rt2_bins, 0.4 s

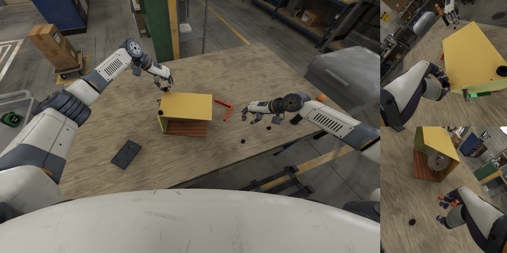R 520 -300 143, 0 0 -100, 64 77 0, 26, tips 15 26 125, 23 67 126, 7 67 126, -10 41 66, -21 39 59. L 663 129 225, 0 0 -100, -18 98 0, 15, tips 15 -32 124, 24 -61 125, 6 -63 126, -10 -41 63, -21 -40 58. Base. Head 0 58. Camera 119 0 719, 53 0 -85, 0 -100 0

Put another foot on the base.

0 128 128 128 128 128 128 187 128 128 128 128 128 128 128 128 128 128 128 128 128 128 128 123 126 120 128 128 128 255 128 126 128 127 130 128 128 130 128 128 128 124 129 127 126 128 128 128 128 128
